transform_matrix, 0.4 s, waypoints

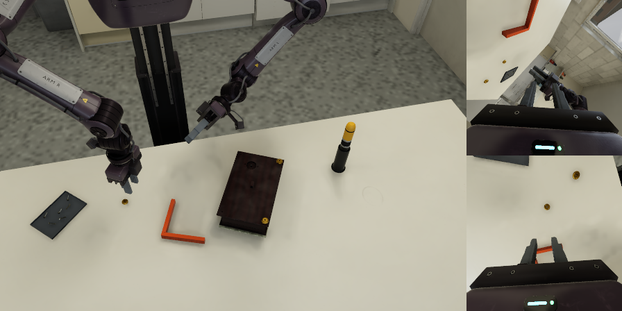R 419 -134 143, 1 1 -100, -86 51 0, 29. L 327 60 201, 61 -77 -16, 50 23 83, 32. Base. Camera 1157 12 1100, -63 13 -77, 22 98 -1
right matrix: -0.510 -0.860 0.007 0.419 -0.860 0.510 0.006 -0.134 -0.008 -0.003 -1.000 0.143; gripper: 0.029
left matrix: 0.606 0.505 0.615 0.327 0.595 0.225 -0.772 0.060 -0.528 0.833 -0.164 0.201; gripper: 0.032
base: 0.000 0.000 0.000

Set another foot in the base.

right matrix: -0.509 -0.860 0.007 0.421 -0.860 0.509 0.000 -0.129 -0.003 -0.006 -1.000 0.142
left matrix: 0.609 0.502 0.614 0.329 0.595 0.222 -0.772 0.065 -0.524 0.836 -0.164 0.200
base: -0.004 -0.008 -0.009
